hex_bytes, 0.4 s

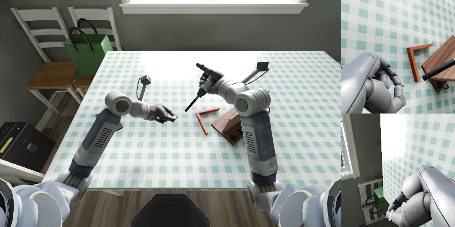R 113 327 463, -73 -18 65, 32 76 57, 0, tips 16 22 124, 21 27 114, 6 39 74, -10 38 73, -22 37 72. L 25 470 323, 86 41 -30, 0 -60 -80, 0, tips 18 -38 106, 19 -51 108, 7 -44 66, -10 -41 59, -22 -41 54. Base. Head 0 53. Camera 597, 0 80 60, 100 0 0

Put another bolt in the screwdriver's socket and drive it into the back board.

802803802800800800FFF80080080080080080080080080080080080080080080092F82C8968218A77B4FFF800800800800800800800800800800800800800800800800800800800800
